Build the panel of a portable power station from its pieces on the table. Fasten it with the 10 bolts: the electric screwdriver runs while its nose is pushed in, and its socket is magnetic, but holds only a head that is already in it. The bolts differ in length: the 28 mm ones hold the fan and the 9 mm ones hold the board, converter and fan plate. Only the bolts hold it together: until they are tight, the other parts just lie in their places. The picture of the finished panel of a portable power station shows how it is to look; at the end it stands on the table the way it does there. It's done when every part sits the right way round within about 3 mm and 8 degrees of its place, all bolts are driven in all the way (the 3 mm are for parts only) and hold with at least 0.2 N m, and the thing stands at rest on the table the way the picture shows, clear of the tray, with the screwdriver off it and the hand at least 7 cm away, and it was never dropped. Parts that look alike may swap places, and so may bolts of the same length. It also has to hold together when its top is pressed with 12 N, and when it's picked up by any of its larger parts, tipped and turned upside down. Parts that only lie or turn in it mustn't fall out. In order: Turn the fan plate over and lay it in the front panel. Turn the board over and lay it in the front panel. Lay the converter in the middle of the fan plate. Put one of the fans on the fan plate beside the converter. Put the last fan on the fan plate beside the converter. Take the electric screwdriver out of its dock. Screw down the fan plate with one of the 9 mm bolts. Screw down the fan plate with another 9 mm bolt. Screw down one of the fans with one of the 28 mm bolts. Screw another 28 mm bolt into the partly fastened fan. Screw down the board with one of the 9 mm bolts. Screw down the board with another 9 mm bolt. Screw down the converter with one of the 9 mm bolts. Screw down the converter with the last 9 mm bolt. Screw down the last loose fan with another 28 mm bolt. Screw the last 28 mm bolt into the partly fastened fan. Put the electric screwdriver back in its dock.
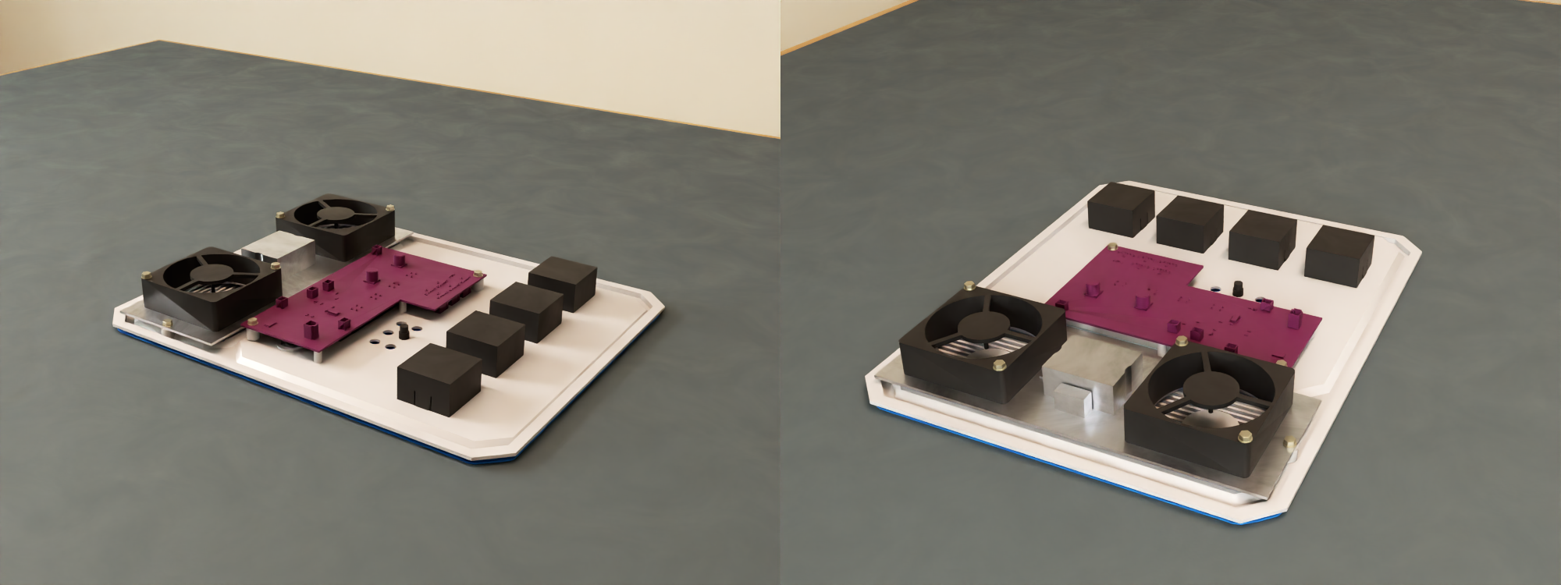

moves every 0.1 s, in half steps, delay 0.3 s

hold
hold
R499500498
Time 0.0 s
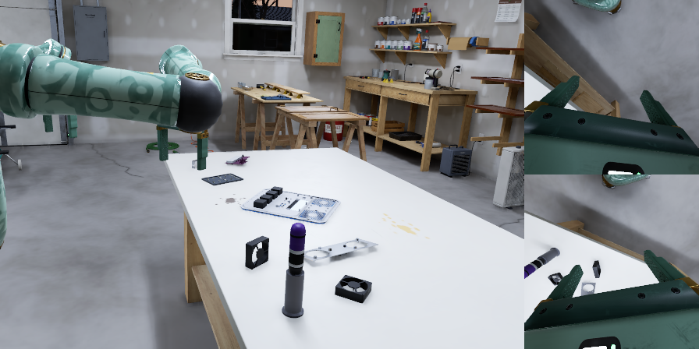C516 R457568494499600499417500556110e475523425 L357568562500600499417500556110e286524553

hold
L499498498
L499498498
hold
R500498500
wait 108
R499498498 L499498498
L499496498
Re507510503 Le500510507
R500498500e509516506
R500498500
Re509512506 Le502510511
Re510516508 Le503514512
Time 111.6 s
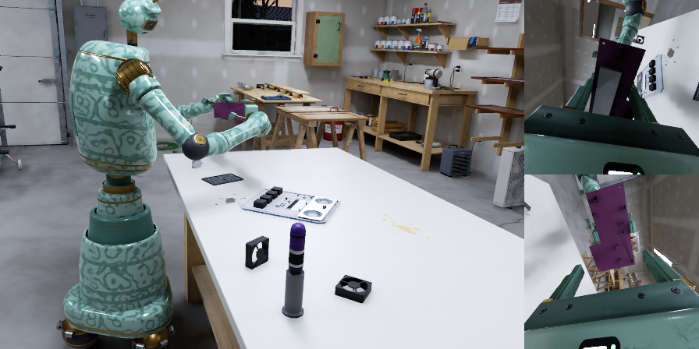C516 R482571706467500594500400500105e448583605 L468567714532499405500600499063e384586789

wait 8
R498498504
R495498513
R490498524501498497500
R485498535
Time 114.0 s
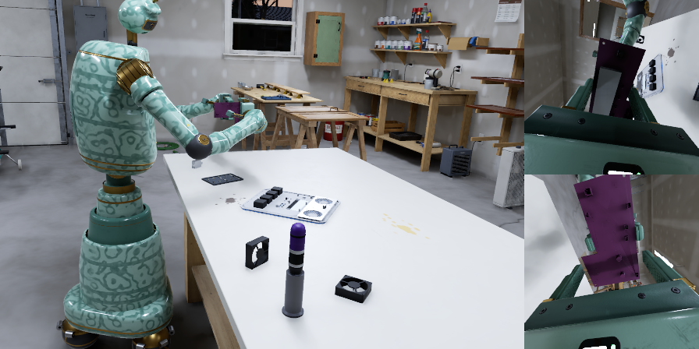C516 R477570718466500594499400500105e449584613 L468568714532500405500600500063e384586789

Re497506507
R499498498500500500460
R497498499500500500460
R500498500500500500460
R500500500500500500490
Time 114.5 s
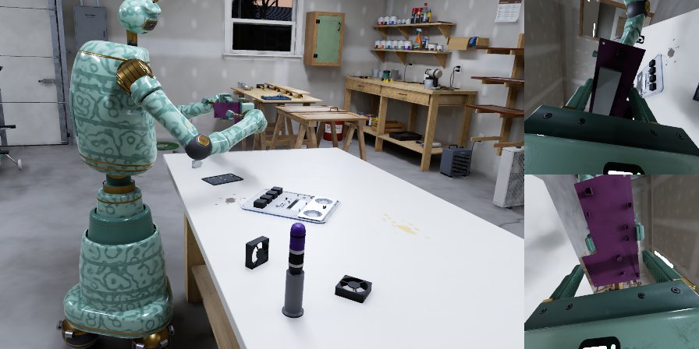C516 R477570718466500594499400500105e449585613 L468568714532500405500600500063e384586789

R500500500500500500490
R497498499500500500490
hold
hold
R500500500
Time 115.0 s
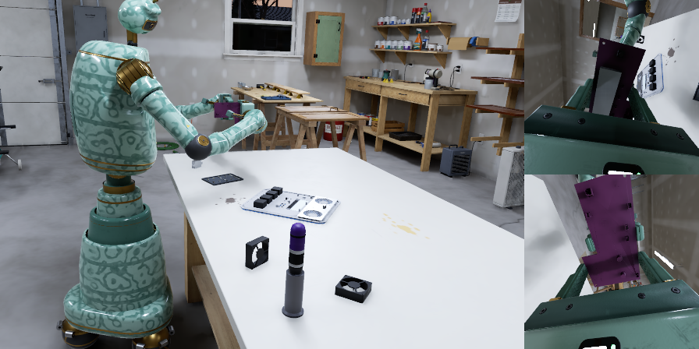C516 R477571718466500594499400500090e448585614 L468568714532500405500600500063e384586789

hold
hold
hold
hold
hold
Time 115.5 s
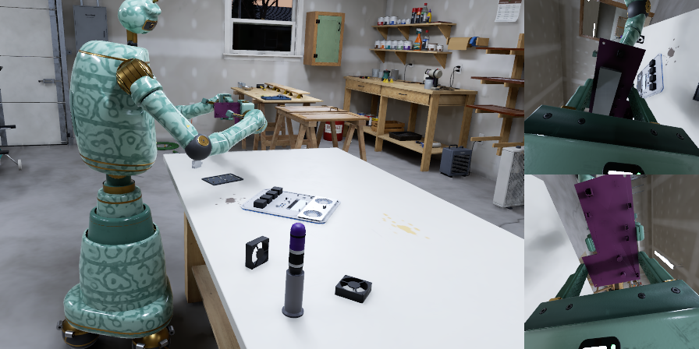C516 R477570718466500594499400500090e448585614 L468568714532500405500600500063e384586789

L499498498500500500514
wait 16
L498500501
R501498497 L496498505
R502498492 L495498511
R503498486 L493498515
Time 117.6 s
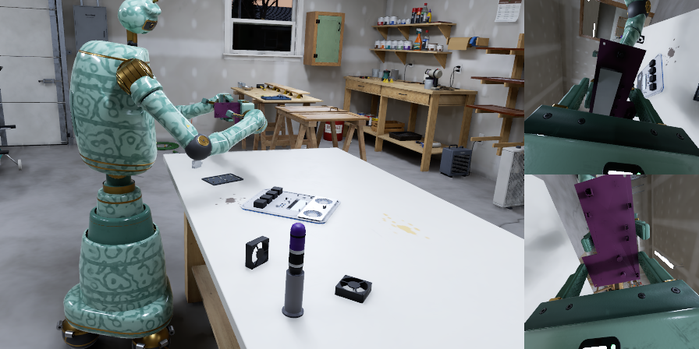C516 R477571718466500594499400500090e448585614 L468567714532500405500600500077e384586789

R507502478495498503500 L492498520
R515506465486498512500 L489498527
R524512450473498521500 L488500532503502501500
R531520435462496529500 L485500532506504501500
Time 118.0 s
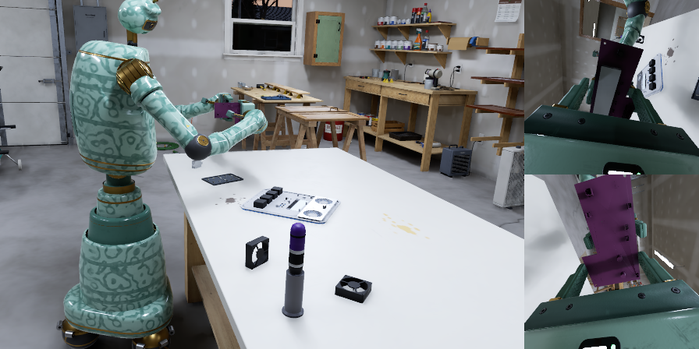C516 R478570717466500594499400500090e448585612 L467567716532500405500600500077e383586790

R537524426453498534500 L483502531508508502500
R539530422448502538500 L478504532514512503500
R542532420444508536500 L475506534522514504500
R544534419443512534500 L470510535529518507500
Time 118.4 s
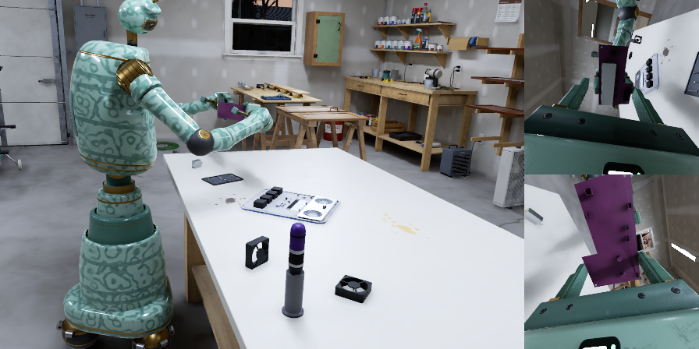C516 R483573707463513592513403519090e452577605 L465567723531502405500600502077e380584794

R546534418442516532500 L469510536533520506500
R546534418443522530500 L468510539537520508500
R546536418443526527500 L468510541540518509500
R544542416444532524500 L469512543540514509500
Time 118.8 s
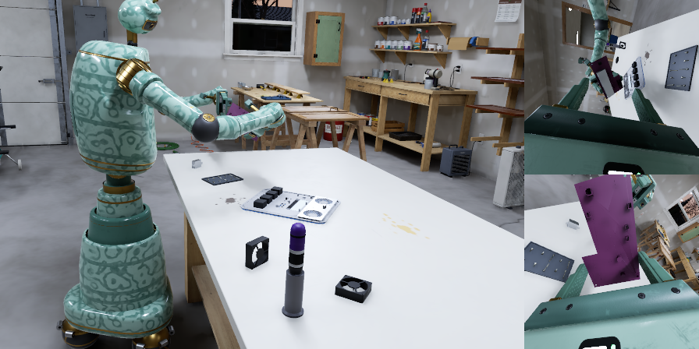C516 R492581690461538584540425553090e458564597 L460569730521517404498599517077e380576801

R544544416444536521500 L470512545543512509500
R546544418446540517500 L472512544543508509500
R545544421448544516500 L470510545543504509500
R545546421450546512500 L470510545543502509500
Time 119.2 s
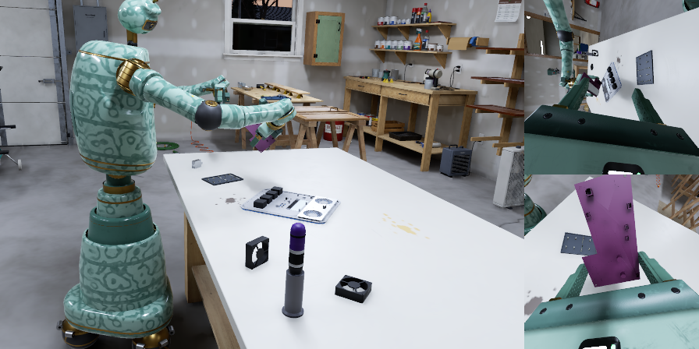C516 R501588674464560572561457567090e460554593 L454571737509541409496591541077e381564808

R545546421452548508500 L471508546543500509500
R543546422455550504500 L474508547543498509500
R545546423455554502500 L474508547543494507500
R544548426458554499500 L474506547542492505500
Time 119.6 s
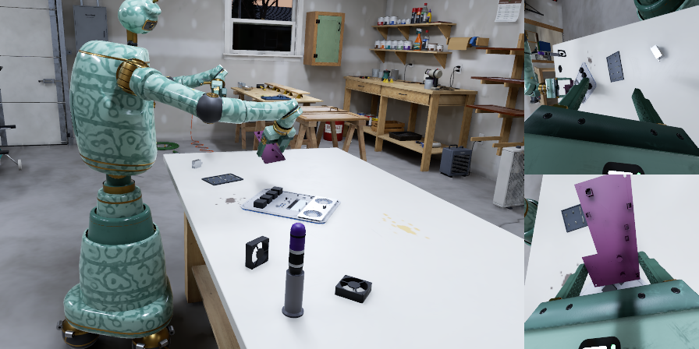C516 R512599654475583550587496550090e461548592 L447574749500571429492570571077e381554812

R544548426461556495500 L472506548541490506500
R543550425461556493500 L474506547541488506500
R539550430466552492500 L473504545539486505500
R534550443473544492500 L474502544536486502500
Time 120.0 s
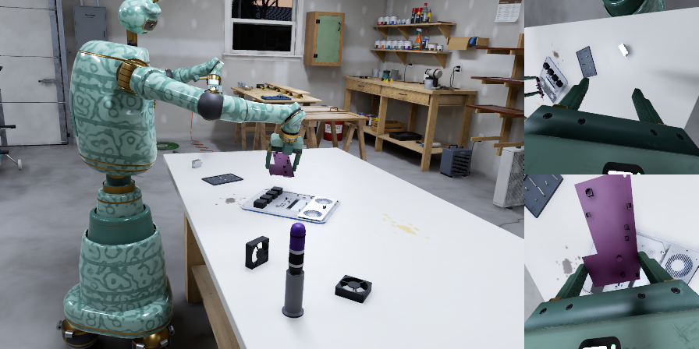C516 R522610636488595528599510511090e462547593 L441576759499589455485544589077e379545815

R523546460480532492500 L477502540533486502500
R513542479488518493500 L482502534527488501500
R504536492 L485500525520492501500
R499528498 L490498517513494501500
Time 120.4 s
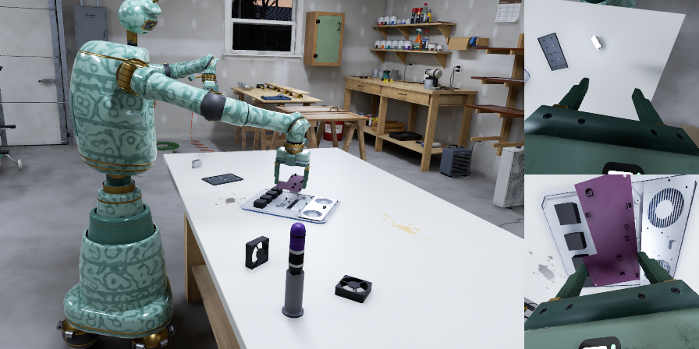C516 R530620621498600506595504471090e464548598 L436577769499598482475517595077e377539817

R498514501 L492498510507496500500
hold
R498500501
hold
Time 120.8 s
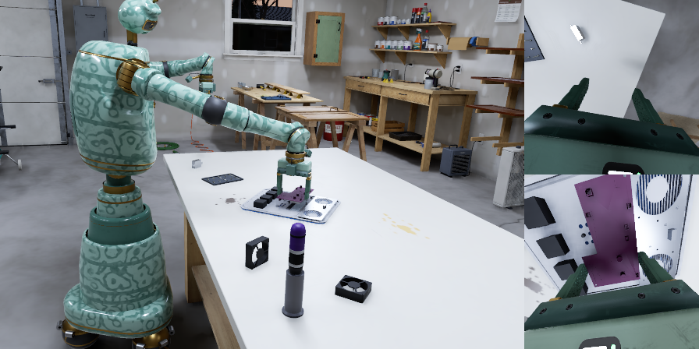C516 R532628618501600500593499463090e464552601 L433578775499600498468502595077e375536817

R500500500500502500500
hold
hold
hold
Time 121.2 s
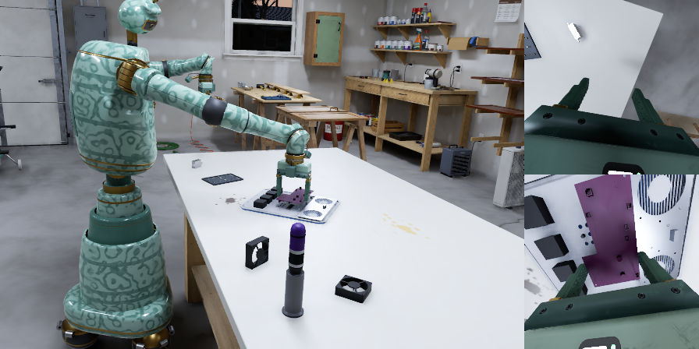C516 R532629618501600500593499463090e464552601 L432577775500600499467501594077e375535817

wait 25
R498498501499500496500
R498500501496500491500
R497502502493498483500
R497502502493500478500
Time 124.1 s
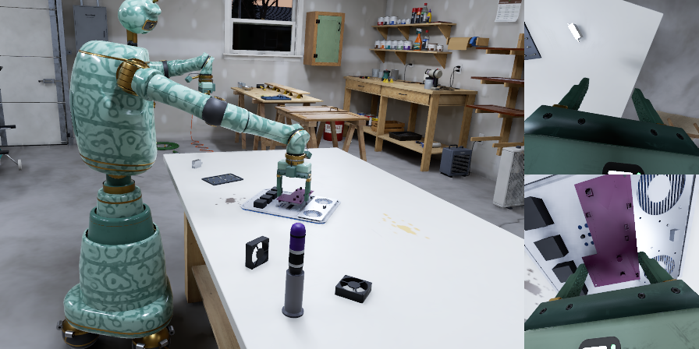C516 R532629618501600500593499462090e464552601 L433577775499600499467501594077e375535817

R497502502493500478500
R498502501492500481500
R498500501
hold
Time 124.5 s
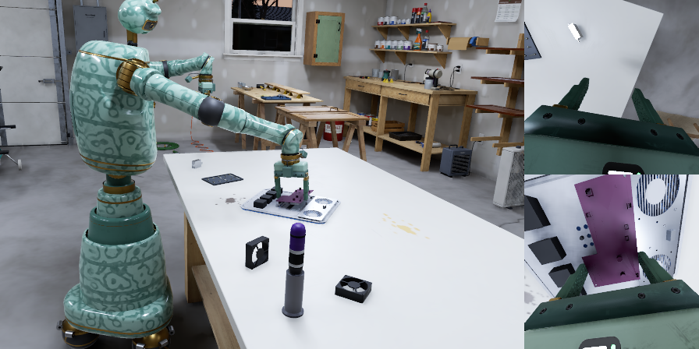C516 R531630618512599496592487463090e462551595 L433577775499600499467501595077e375535817

R500498500502500499500
hold
R498498501
Re497510499
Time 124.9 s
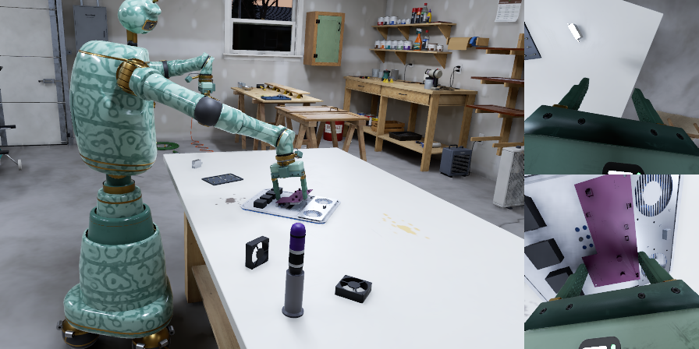C516 R531630619520598492590478463090e460551592 L432577775499600499467501594077e375535817

hold
R499502498
R500504500
R498506501499500498500
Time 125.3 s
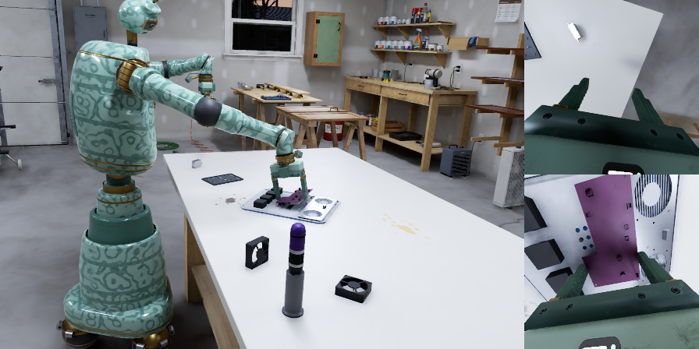C516 R531630619521598493590478463090e460552591 L433577775500600499467501594077e375535817

R498504501
R498504501
R500506500
R500508500499500498500
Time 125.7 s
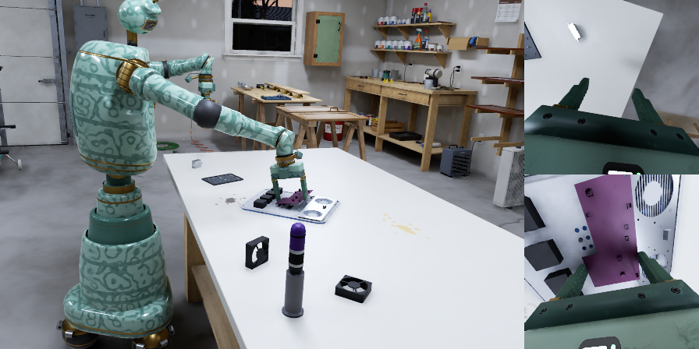C516 R531631619521597492590478463090e459553591 L433577775499600499467501594077e375535817

hold
hold
R500506500501500497500
hold
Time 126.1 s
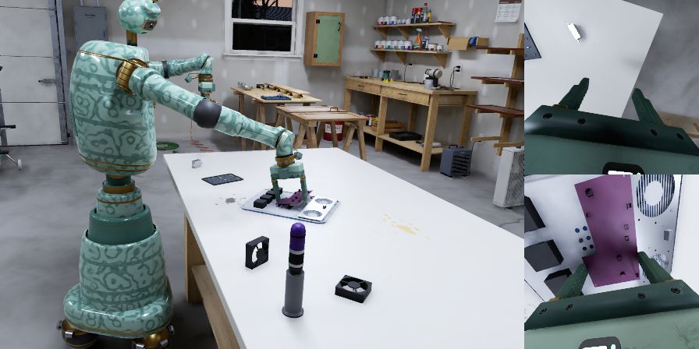C516 R531631619521597492590477463090e460553592 L432577775500600499467501594077e375535817

R499504498
hold
R498504497
R497504495
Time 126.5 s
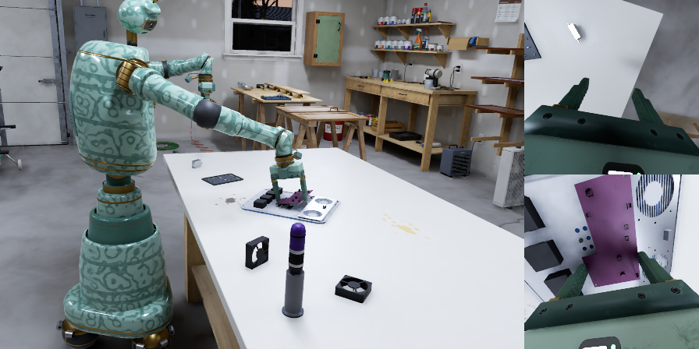C516 R531631619522597492590477464090e459553592 L432577775500600499467501595077e375535817

hold
R498504494
hold
hold
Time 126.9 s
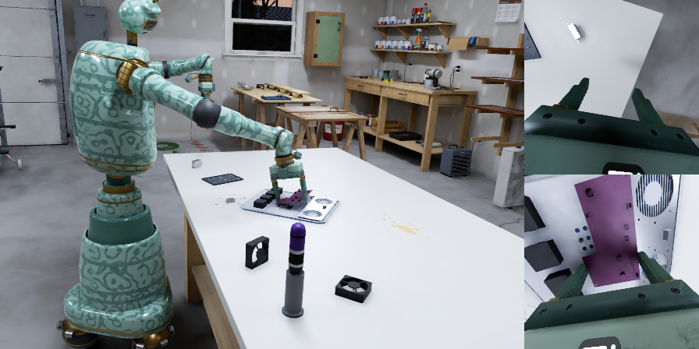C516 R531631619522597492590476463090e459553591 L432577775500600499467501594077e375535818

hold
R499504498
R500504500
hold
R498504501
R496504501
R494504502
R494504502500498500500
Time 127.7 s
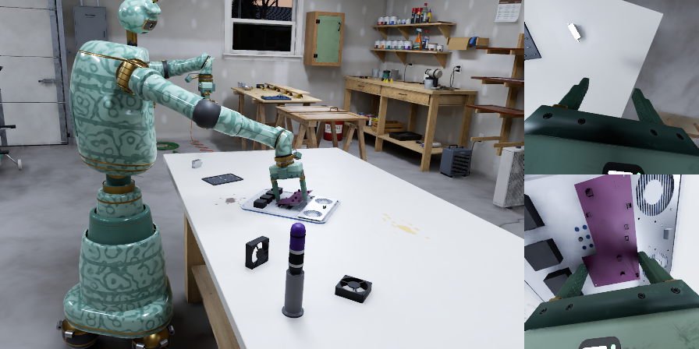C516 R531631618522597492590476464090e459553591 L432577775500600499467501595077e375535817

hold
R494504502500498500500
hold
R494504502501502502500
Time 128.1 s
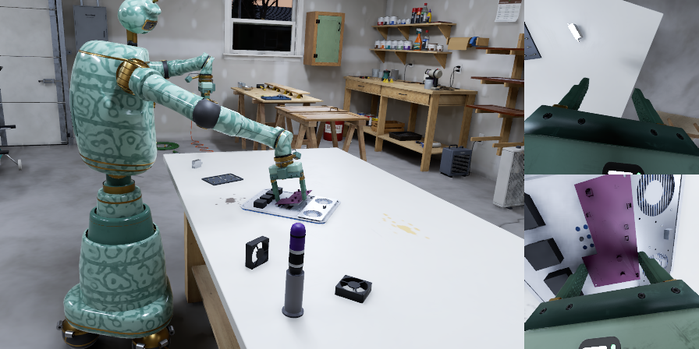C516 R531631619523597492590476464090e459553591 L432577775500600499467501594077e375535817

R494504502501504502500
R496502501500504500500e450634527 Le503506498
R496504501501504502500
L501504502501500502500
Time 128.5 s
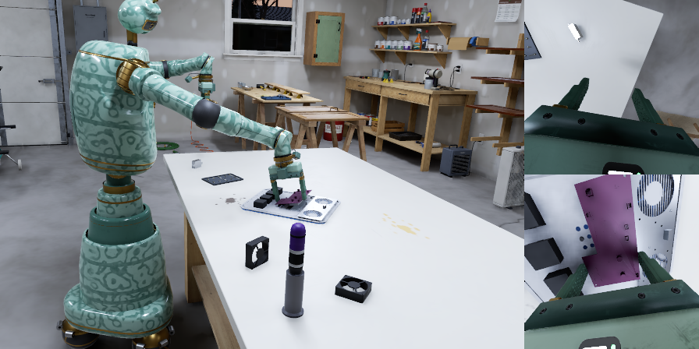C516 R530631619523597492590475465090e459553590 L433577775500600499467501594077e375535817

R490502490505508504500
hold
hold
hold
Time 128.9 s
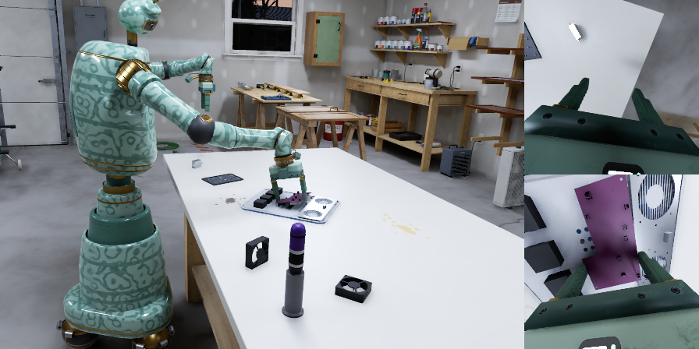C516 R531632620523597491591475466090e454568594 L433577775499600499467500595077e375536817

hold
hold
R499500498
hold
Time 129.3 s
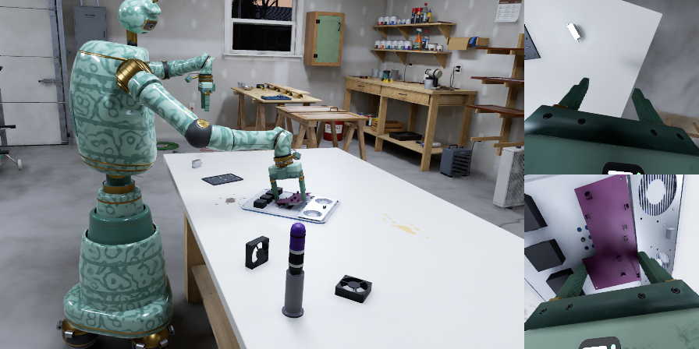C516 R530632619522597492590477463090e453570594 L432577775499600500467500595077e375536817

R499498498499498498500
R499496498
R499494498
R499490498500500500500
R499488498
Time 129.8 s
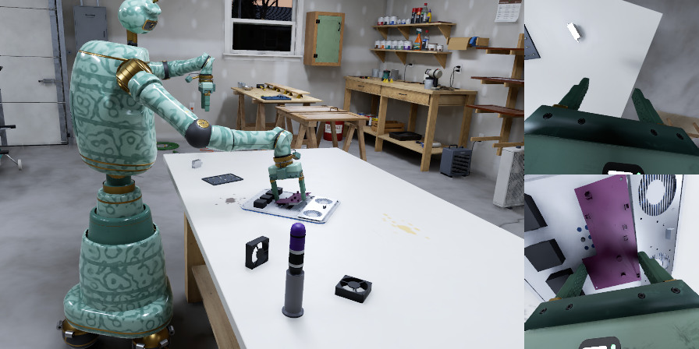C516 R530632619522597492590476463090e453570594 L433578775499600500467500595077e375536817

R499488498
R499488498
R499488498
R500490500
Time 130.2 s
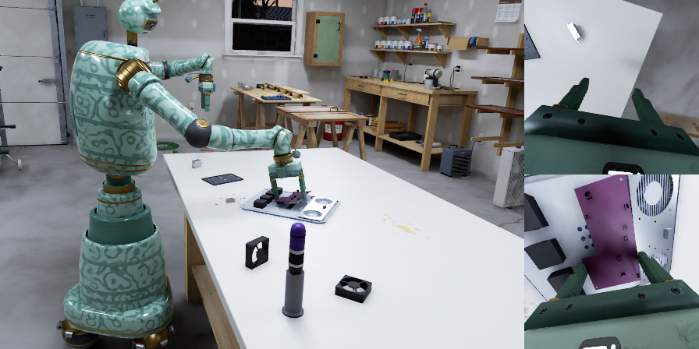C516 R530630619523597492590476463090e452569593 L433577775499600500467500595077e376536817

hold
R500498500
hold
Re491528516
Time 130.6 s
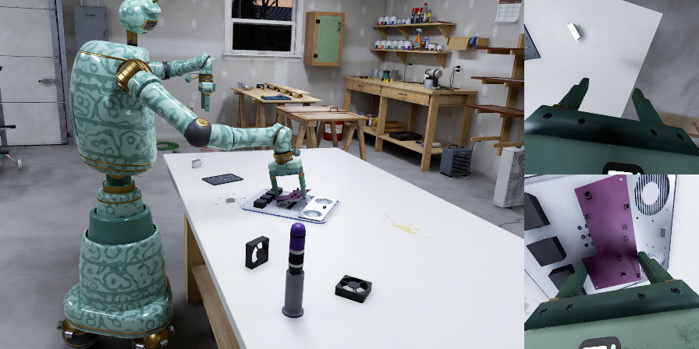C516 R530628619523597491590476464090e453569593 L433577775499600500467500595077e376536817

hold
hold
hold
hold
hold
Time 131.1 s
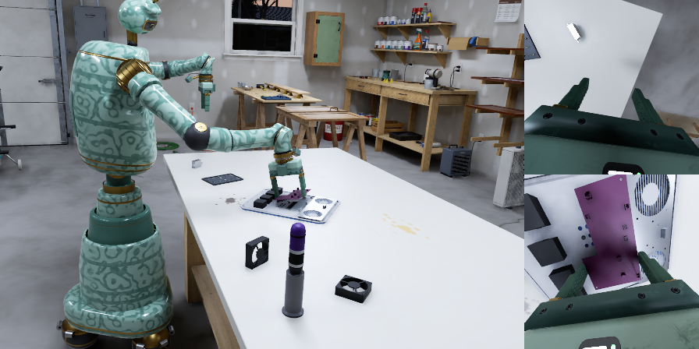C516 R530629619522597492590476464090e451572595 L433578775499600500467500595077e376536817

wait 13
R500500500502500499500
R503504501505502497500
R506508501507502495500
R506510501508502494500
R503508501507502495500
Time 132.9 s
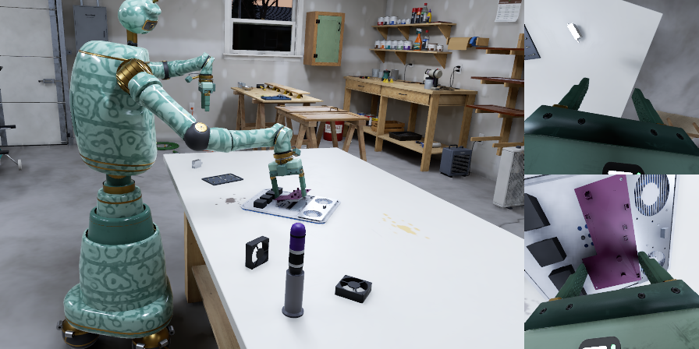C516 R530629619523597492590476463090e451572595 L433578775499600500467500595077e376536817

R500506500
R500504500502500499500
R498504501
hold
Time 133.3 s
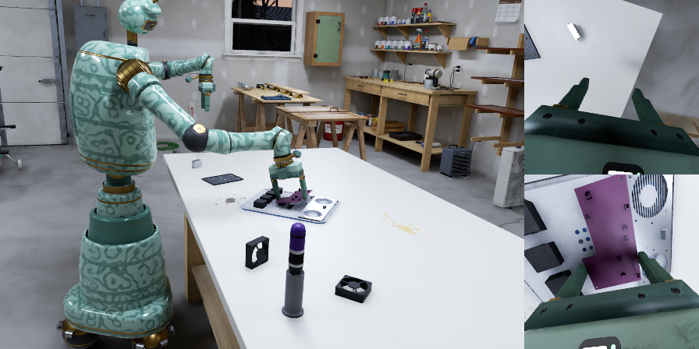C516 R531631619526597496588475461090e450573594 L433578775499600500467500595077e376536817

R500500500
hold
R500500500
hold
hold
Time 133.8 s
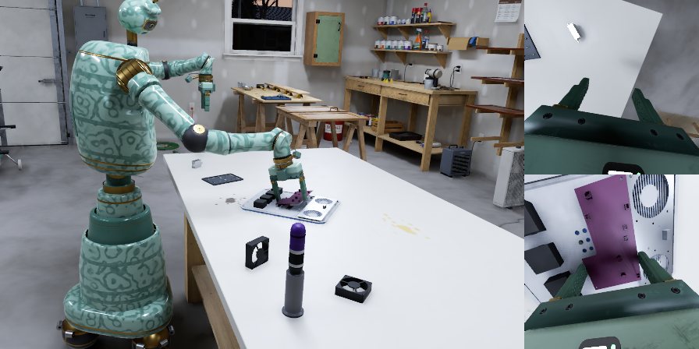C516 R531632619526597497588475460090e450573594 L432577775499600500467500595077e376536817

R500502500
hold
R500504500
R499504498
hold
hold
R498504497
hold
R497504495
R498502494
R498504494
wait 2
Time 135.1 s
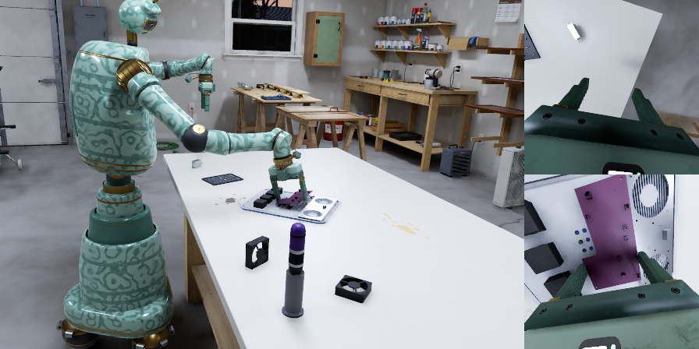C516 R531632619526597498588475460090e450573594 L432578775499600500467500595077e376536817

hold
R499502498
R499504498
R498504501
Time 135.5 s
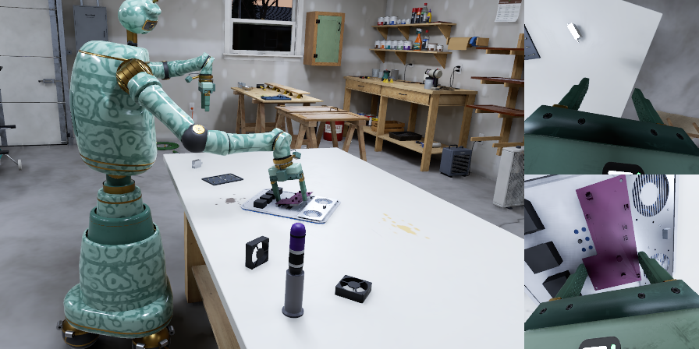C516 R531632619526596498588475460090e450573593 L433578775499600500467500595077e376536817

hold
R496504501
R496504501
R494502502500498500500
R492502503
R492504503500498500500
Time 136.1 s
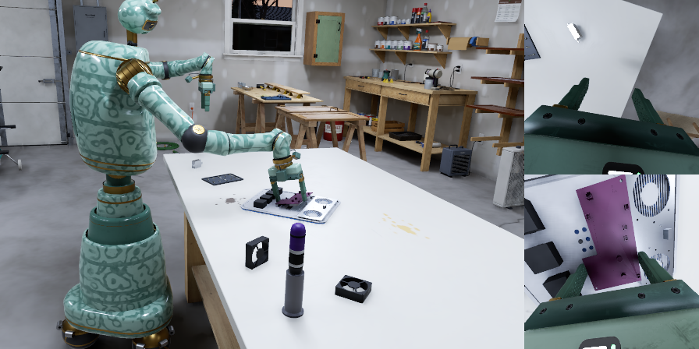C516 R531632619526596497588475460090e450574594 L433578775499600500467500595077e376536817

hold
hold
R493504500501502504500
R493504500502504503500
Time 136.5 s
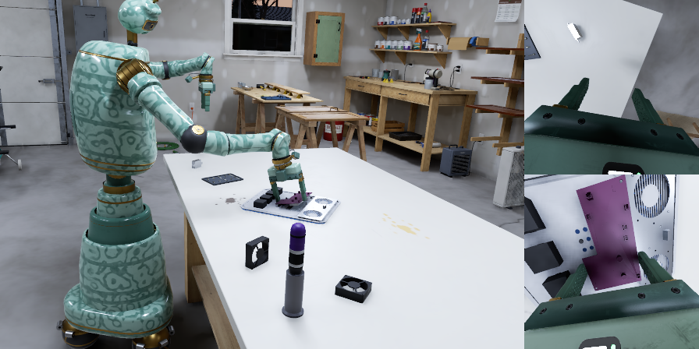C516 R531632619528596497588473462090e449574593 L433577775499600500467500595077e376536817

R494504499501504502500
L497498499
hold
R494504502
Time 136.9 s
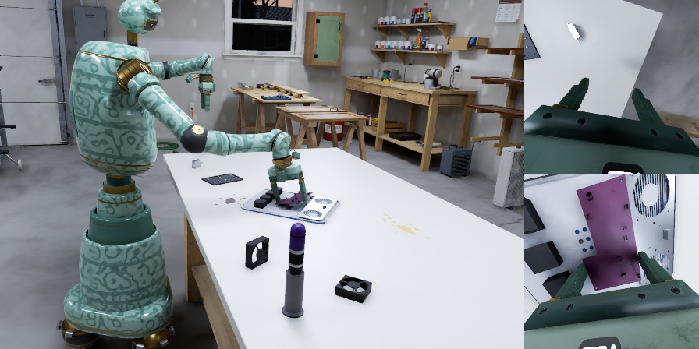C516 R531632619527596497588474461090e449574593 L433578775499600500467500595077e376536817

R494504502499500503500
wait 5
R493506500
R493508500
R494510502501500504500
R494512502502500506500
R494512502502500506500
R496512501502502506500
